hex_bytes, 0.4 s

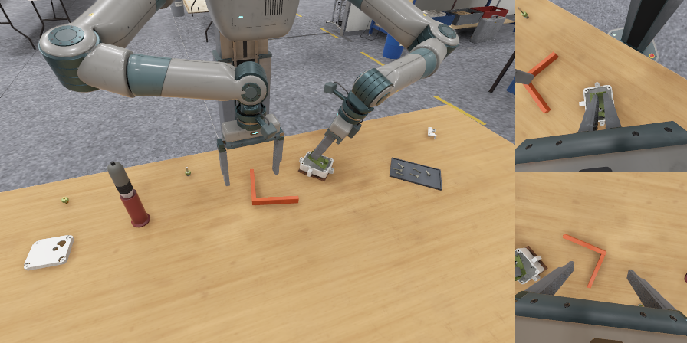R -14 502 519, 0 100 0, -95 0 -32, 128. L 187 528 642, -33 93 18, 49 0 87, 13. Base. Camera 589, 0 69 73, 100 0 0

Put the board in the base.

8008008008008008000007FA80C81A800800800FF5800800800
